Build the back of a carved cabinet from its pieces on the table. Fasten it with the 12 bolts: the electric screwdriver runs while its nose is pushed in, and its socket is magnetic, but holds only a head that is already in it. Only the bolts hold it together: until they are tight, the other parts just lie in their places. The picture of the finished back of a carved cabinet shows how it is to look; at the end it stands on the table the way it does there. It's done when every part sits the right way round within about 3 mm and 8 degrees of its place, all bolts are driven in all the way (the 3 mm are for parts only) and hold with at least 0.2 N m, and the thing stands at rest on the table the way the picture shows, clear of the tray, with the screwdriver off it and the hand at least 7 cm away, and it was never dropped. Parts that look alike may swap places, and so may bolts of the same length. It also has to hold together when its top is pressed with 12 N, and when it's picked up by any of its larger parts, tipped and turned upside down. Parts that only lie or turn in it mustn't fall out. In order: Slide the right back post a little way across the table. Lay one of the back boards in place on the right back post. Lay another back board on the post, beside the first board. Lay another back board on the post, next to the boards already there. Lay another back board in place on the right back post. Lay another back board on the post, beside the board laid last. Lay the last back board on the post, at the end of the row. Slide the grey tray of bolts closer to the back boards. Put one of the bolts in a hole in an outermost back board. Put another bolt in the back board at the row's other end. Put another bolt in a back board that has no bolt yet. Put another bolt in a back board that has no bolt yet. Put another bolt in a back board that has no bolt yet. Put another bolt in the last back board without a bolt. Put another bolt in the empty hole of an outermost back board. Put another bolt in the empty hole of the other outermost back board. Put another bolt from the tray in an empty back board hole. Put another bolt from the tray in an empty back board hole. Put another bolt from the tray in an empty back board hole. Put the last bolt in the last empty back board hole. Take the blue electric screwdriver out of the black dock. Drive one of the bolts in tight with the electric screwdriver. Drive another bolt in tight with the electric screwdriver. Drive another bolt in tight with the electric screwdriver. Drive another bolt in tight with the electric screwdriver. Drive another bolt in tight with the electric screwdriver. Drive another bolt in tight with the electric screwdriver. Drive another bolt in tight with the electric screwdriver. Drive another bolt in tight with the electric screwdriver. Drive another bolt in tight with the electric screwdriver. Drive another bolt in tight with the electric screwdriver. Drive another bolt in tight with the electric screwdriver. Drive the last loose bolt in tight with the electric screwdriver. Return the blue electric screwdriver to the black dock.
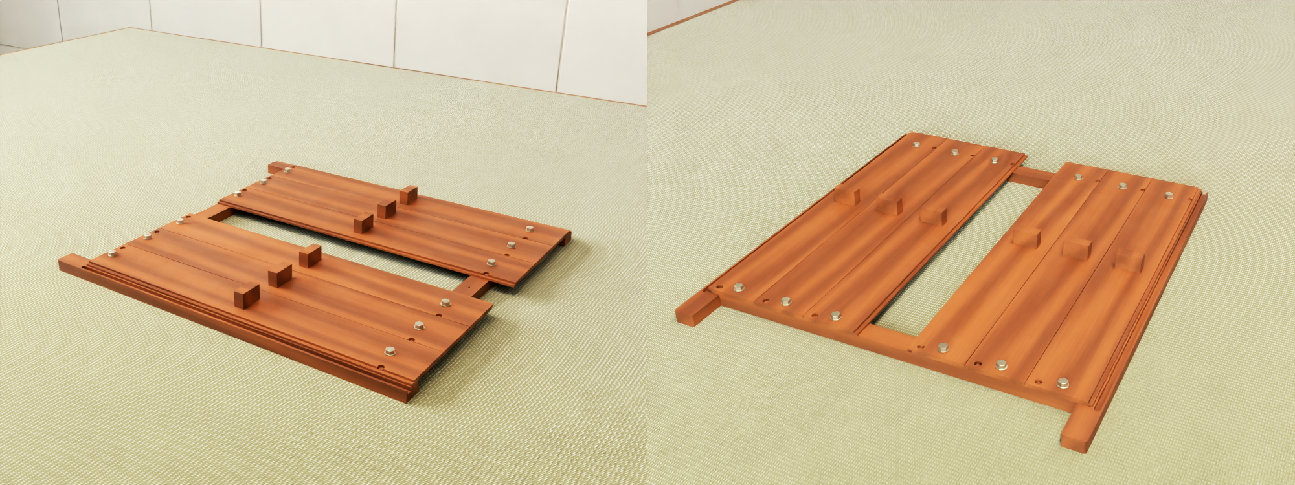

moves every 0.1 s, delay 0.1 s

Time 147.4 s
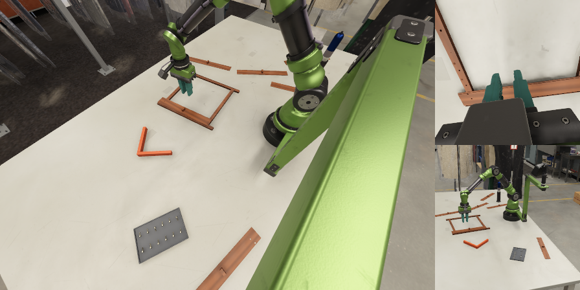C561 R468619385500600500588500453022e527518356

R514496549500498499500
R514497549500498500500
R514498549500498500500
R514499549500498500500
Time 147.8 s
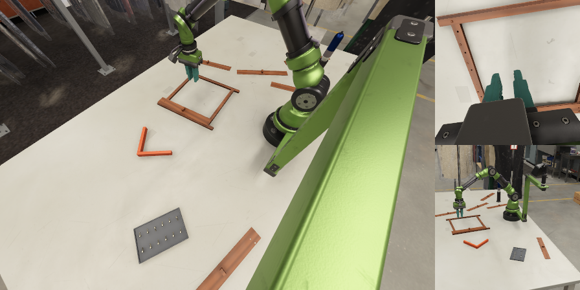C561 R474618406500600499590500456022e528521365

R514500549
R514501549500498500500
R513503550
R513503550501498500500
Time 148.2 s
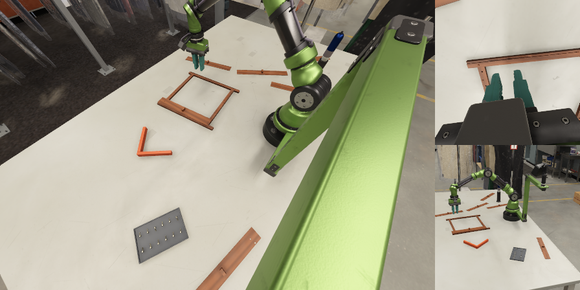C561 R479618427500600499591499458022e529526376

R513504549501498500500
R513505549500498500500
R512505546
R511504540501499500500
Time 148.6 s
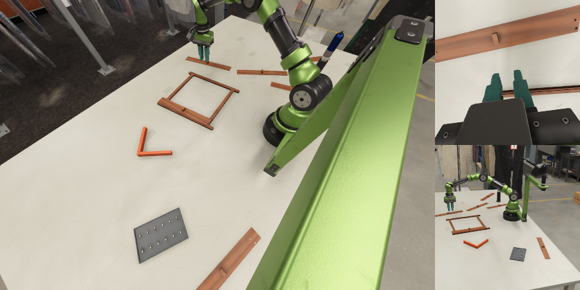C561 R485620448500600499592499461022e529537388

R507503529501499500500
R505502518
R502501509
hold
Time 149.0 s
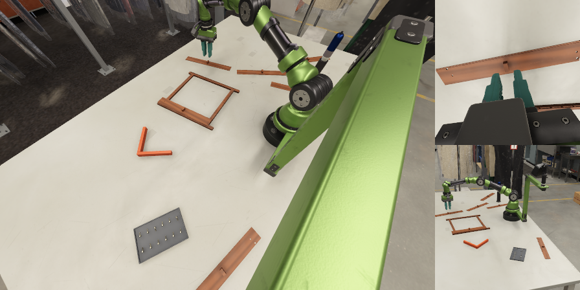C561 R488621459500600499592500462022e530548395

hold
hold
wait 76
R500501500
R500503500
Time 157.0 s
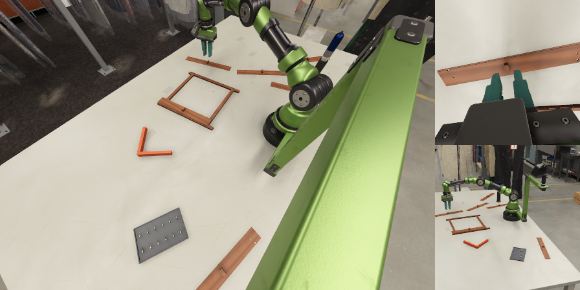C561 R488621459500600499592500462022e530549396

R500507500500499500500
R500513500
R500519500
R500520501
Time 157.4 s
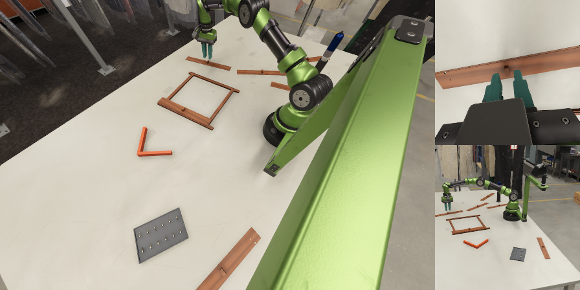C561 R488625459500600500593500463022e530550396

R500517501
R500511500500499500500
R500507500
hold
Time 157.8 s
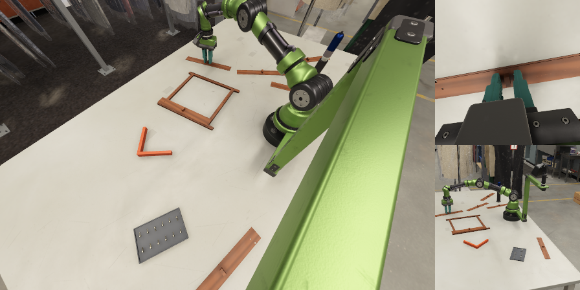C561 R488631459500600499593499463022e529553397

hold
R500500500500500500478
hold
hold
hold
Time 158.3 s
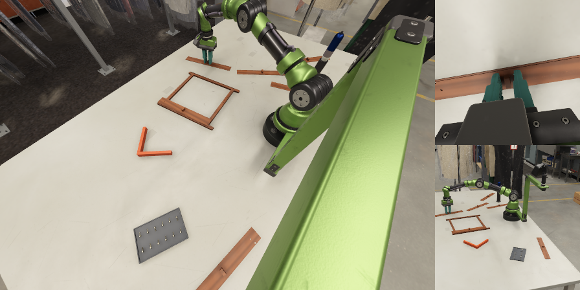C561 R488632459500600499593499463016e529554397

hold
hold
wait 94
R500497500
R500493500
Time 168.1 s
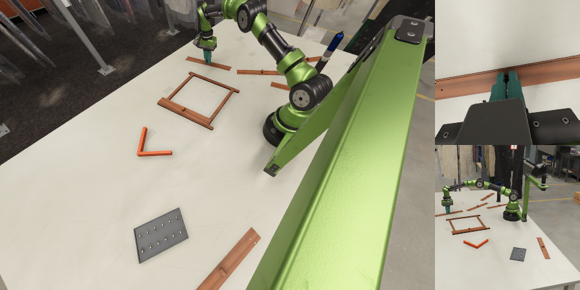C561 R488632459500600499593500463007e529554397

R499486498
R499479496
R497477487500501500500
R494480476
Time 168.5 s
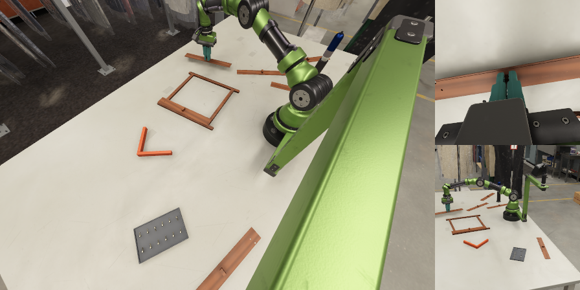C561 R487625458500600500593500463007e529550396

R491487464500502500500e502466480
R489494455
R487499449499502500500
R487501447499503500500
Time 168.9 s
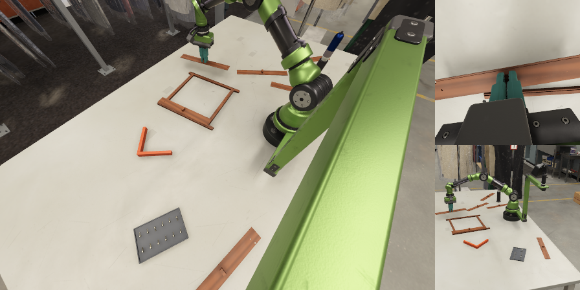C561 R483620442500600500592500461007e530536388

R488501447500503500500
R488501447500502500500
R487500447499502500500
R487500447499502500500
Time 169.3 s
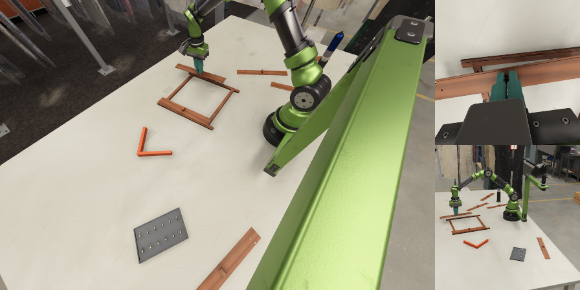C561 R478621419500600500590500457007e529526375

R487500447500503500500
R487501447
R487500448500502499500
R488500448499502500500
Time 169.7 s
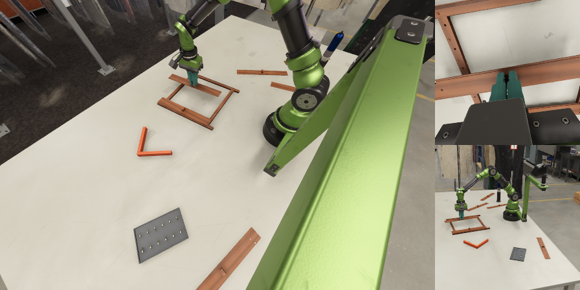C561 R473621396500600500589500454007e528520364

R489502452499502500500
R490506459500502500500
R492510470500502500500
R495514482
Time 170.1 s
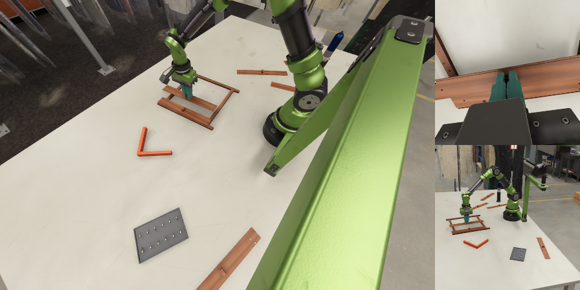C561 R468622377501600500587499451007e526518355

R498513491
R500510496
R500506499
hold
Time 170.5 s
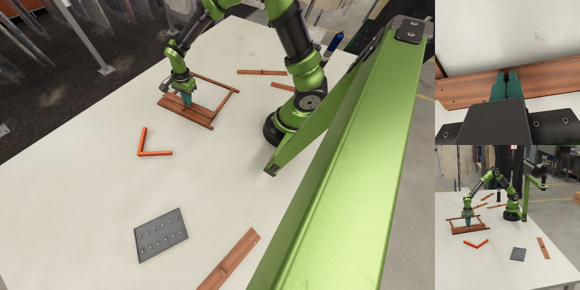C561 R468627373501600500587499451007e524520353

hold
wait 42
R500501500
hold
R500502501
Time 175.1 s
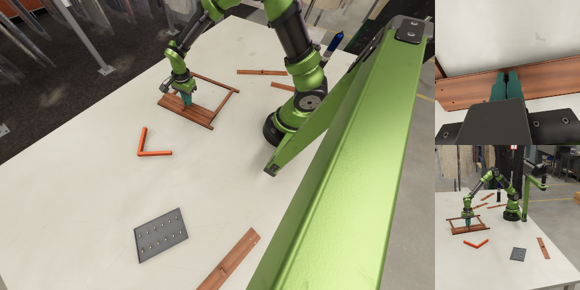C561 R467628374501600500587499451007e523520353

R500503501500500501500
R500503500
R500503499
R500503500
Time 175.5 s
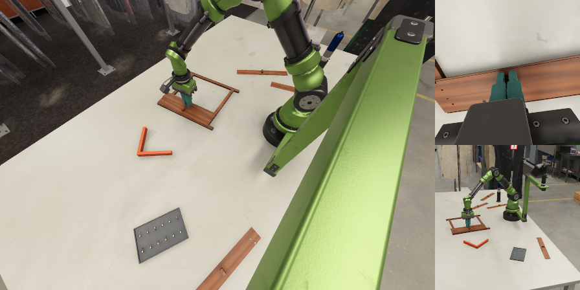C561 R467629374500600500587500451007e523520354

hold
R500502500
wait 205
R500502500500500500515
hold
hold
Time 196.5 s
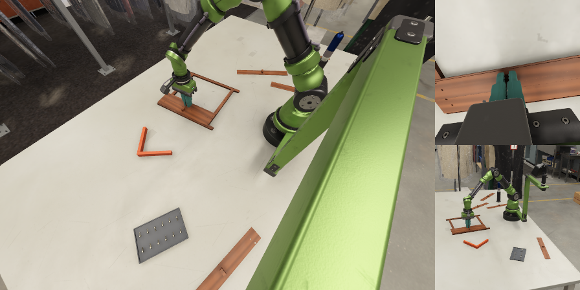C561 R467629374500600500587500451007e523521354

hold
hold
hold
hold
R501498500
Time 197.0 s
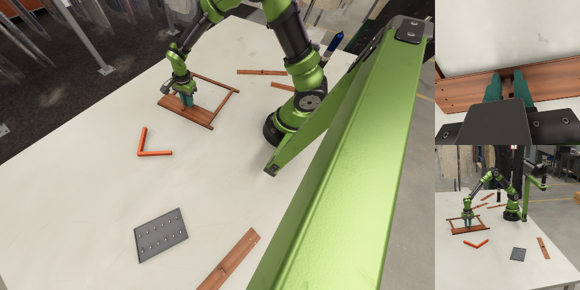C561 R467630374499600500587500451022e523521354

R501493500
R503486502
R507482505500499500500
R516482511500498500500
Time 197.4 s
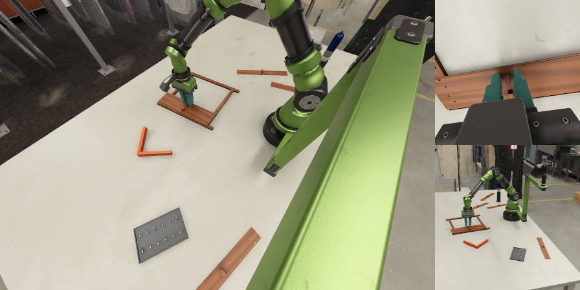C561 R468626374499600500587500451022e524519353

R525485517500496500500
R534489522500495499500
R539493525500495499500
R541495527500495500500
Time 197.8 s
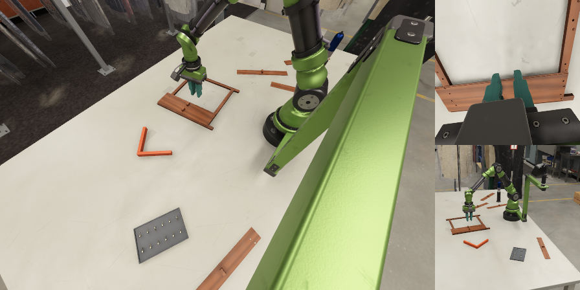C561 R480620382500600500590500456022e533514355

R542496528500494500500
R543496528500494499500
R543496527500494499500
R542497527500494499500
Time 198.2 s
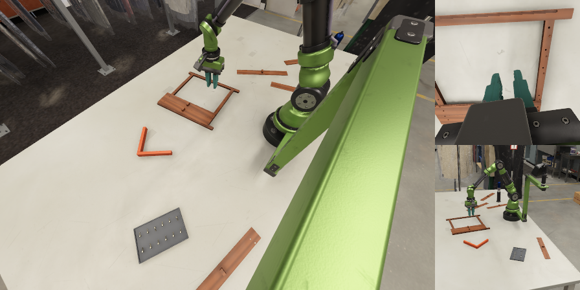C561 R498618394500600499593500464022e543509358

R542498528500494500500
R542499528500494500500
R541500528500495499500
R541501528500495499500
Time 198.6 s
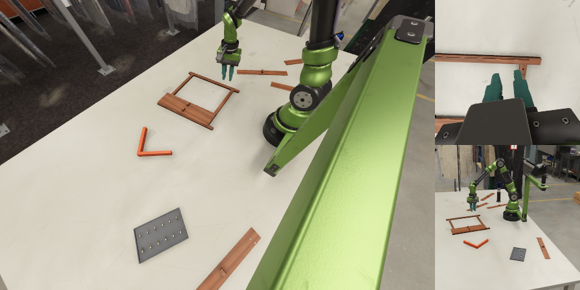C561 R516617406499600499596501473022e551507360

R542502527500494500500e515500512
R543502527500494500500
R542502527501494499500
R542502528501494499500
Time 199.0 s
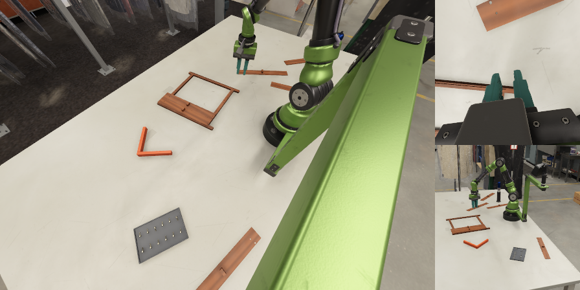C561 R534618418499600499598501481022e557507365

R542503528500494500500
R542503528500494500500
R541504527500494499500
R537504525500495499500
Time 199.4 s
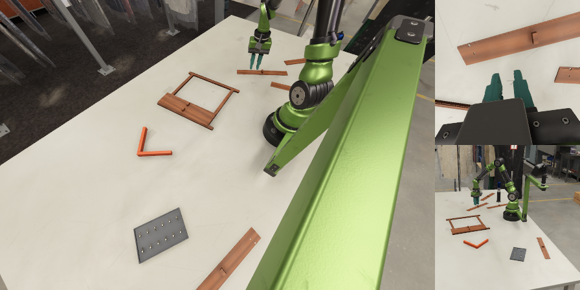C561 R552619430499600499599501490022e561509372

R532503521501496500500
R523502515501497500500
R514502509500498500500
R506501504
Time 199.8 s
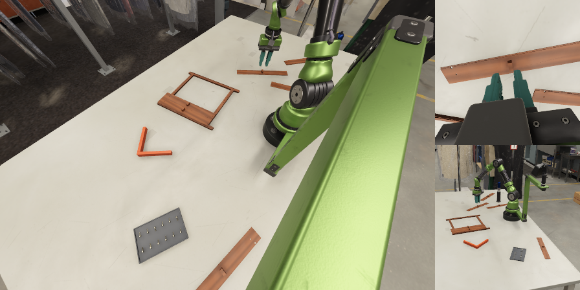C561 R564621438499600499600501495022e566512378

hold
hold
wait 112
R500504500
R500509500
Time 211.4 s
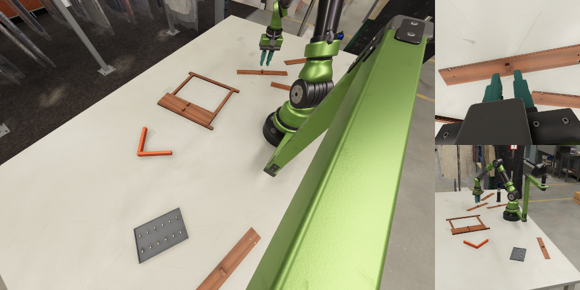C561 R564621438499600499600501496022e566513379

R501516499
R501520499
R500519500
R500515500
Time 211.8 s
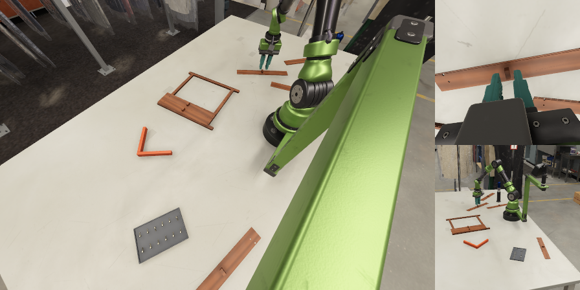C561 R565627438499600499600501496022e566515382

R500509500
R501505500
hold
R500501500
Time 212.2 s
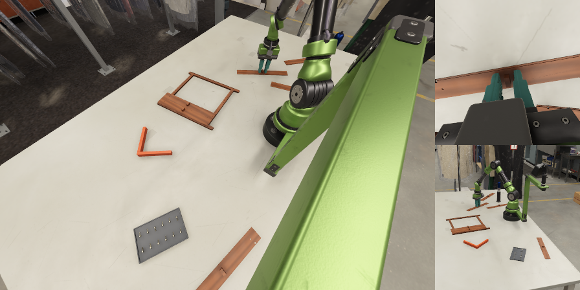C561 R565631438499600499600501496022e566517385

R500500500500500500478
hold
R500500500
hold
hold
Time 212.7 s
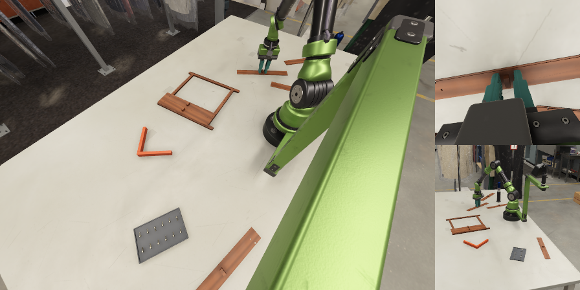C561 R565632438499600499600501496016e566517385

hold
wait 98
R500499500
R500495500
R499490499
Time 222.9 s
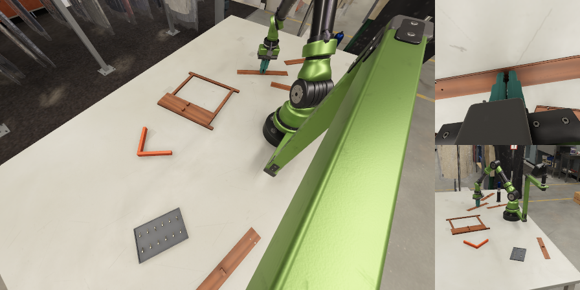C561 R565631438499600499600501496007e566517385

R498483499
R494478496
R485479491500502500500
R475484485500504500500
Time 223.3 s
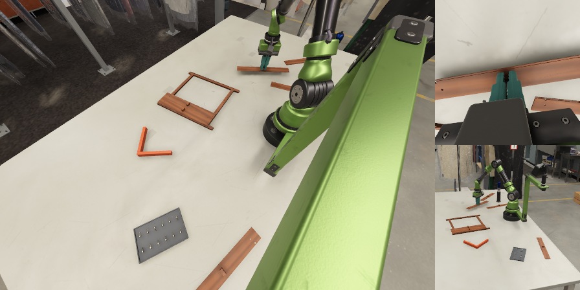C561 R564625437499600500600501496007e565514381

R465491480500505500500
R458497476500506500500
R455500473499507500500
R455500472499507500500
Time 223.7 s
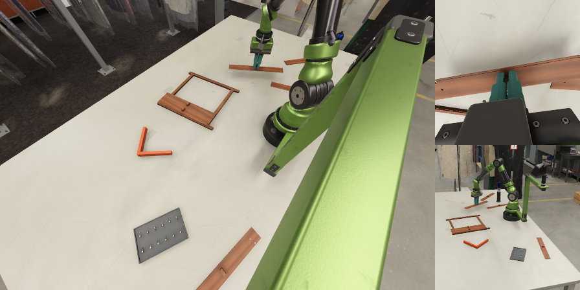C561 R550620429500600500599500488007e560510373

R454499472500507500500
R454499472500506500500
R454500473500506501500
R454500473500507501500
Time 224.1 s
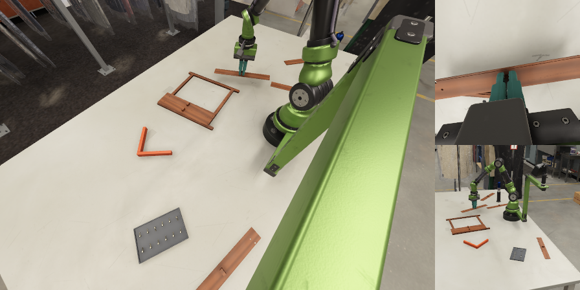C561 R530620417501600500598499479007e554509366

R454500473500507500500
R454501473500507500500e485503494
R454501473500507501500
R454500473500507501500
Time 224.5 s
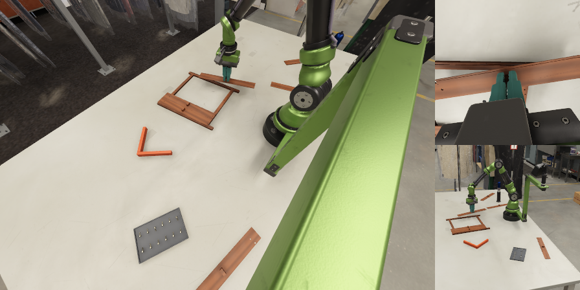C561 R511620405501600500595499469007e547509362

R454501472499506500500
R453501473499506500500
R454501472500507500500
R456502473500507501500
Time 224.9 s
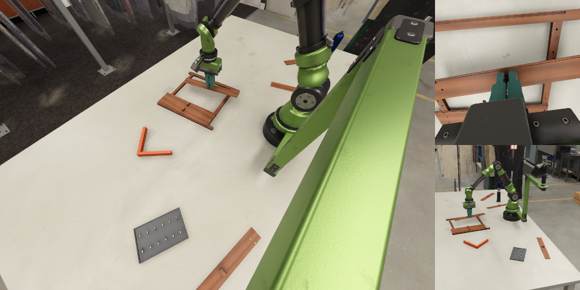C561 R491621394501600499592499460007e538512360

R462505477500505501500
R469508482500504501500
R480512488500503500500
R489514494
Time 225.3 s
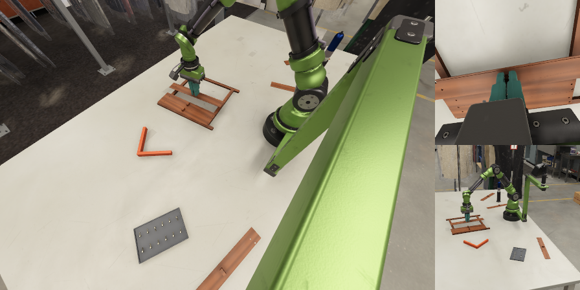C561 R475623383501600500588499452007e529517356

R496512498
R499508499
hold
hold
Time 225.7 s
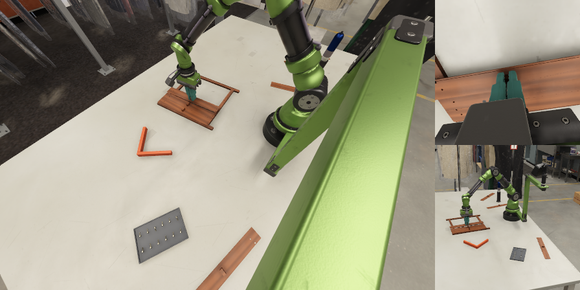C561 R472628382501600499587499451007e525520356

hold
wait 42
R500501500500500501500
R500502500
R500503500
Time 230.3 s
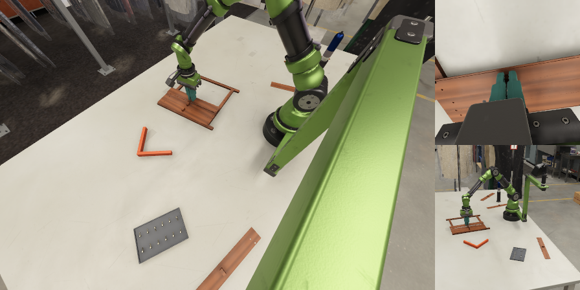C561 R472628382500600499587499451007e525520357

R500503501501500501500
R500502501
R500502500
R500502500
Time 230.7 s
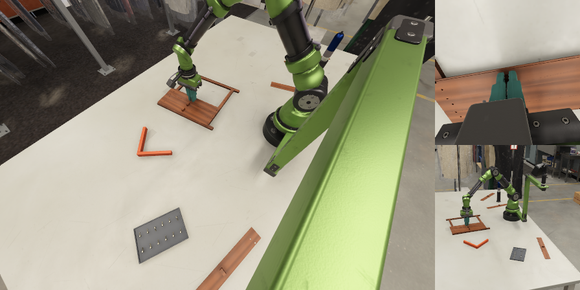C561 R472629382499600500587501451007e525520357

R500502500
R500502500
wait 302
R500502500500500500515
hold
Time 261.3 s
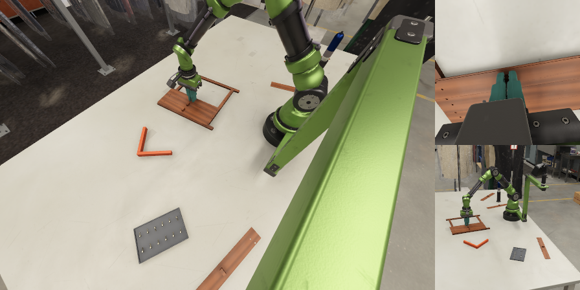C561 R472629382499600500587501451007e525520357

hold
hold
hold
R501498499
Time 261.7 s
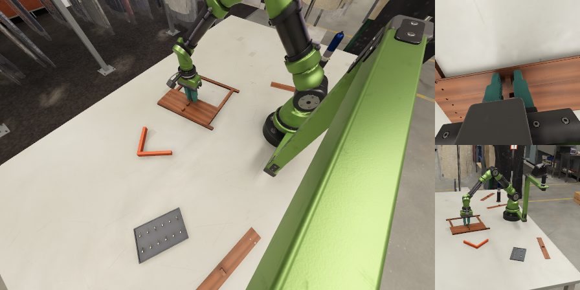C561 R472630382499600500587501451022e525520357

R502494500
R504486502
R509481505
R518481510500499499500
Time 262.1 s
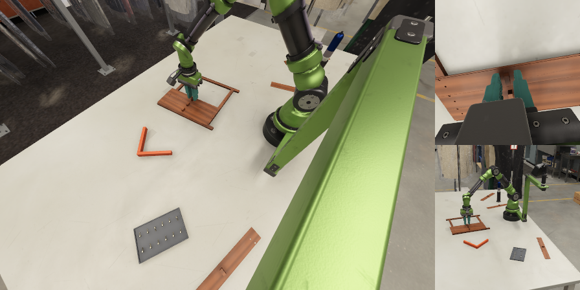C561 R473626382499600500587501451022e526518356

R528484515
R537489520500499500500
R543493523500499500500
R546495524500498500500
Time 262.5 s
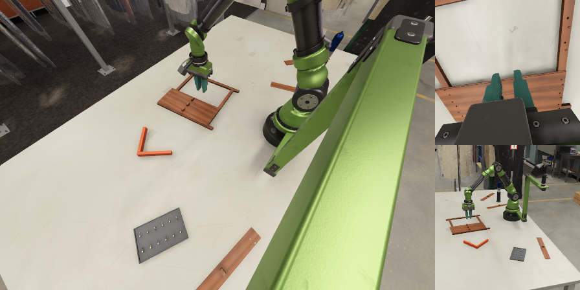C561 R486620390499600500588501452022e535513357

R546496524
R546497523500499499500
R547498523500499499500
R547498522500499499500
